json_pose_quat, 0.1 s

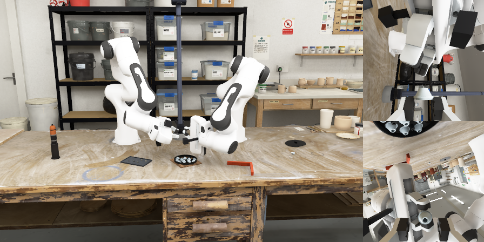R 478 -46 175, -11 93 -35, -95 0 31, 34. L 478 9 182, -68 -73 9, 14 0 99, 22. Camera 2013 -113 618, -97 6 -24, 6 100 0
{"right": {"position": [0.478, -0.046, 0.175], "rotation": [0.301, -0.516, 0.641, 0.482], "gripper": 0.034}, "left": {"position": [0.478, 0.009, 0.182], "rotation": [0.674, 0.638, -0.214, -0.305], "gripper": 0.022}}

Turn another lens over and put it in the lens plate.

{"right": {"position": [0.476, -0.037, 0.177], "gripper": 0.035}, "left": {"rotation": [0.673, 0.639, -0.214, -0.305], "gripper": 0.017}}
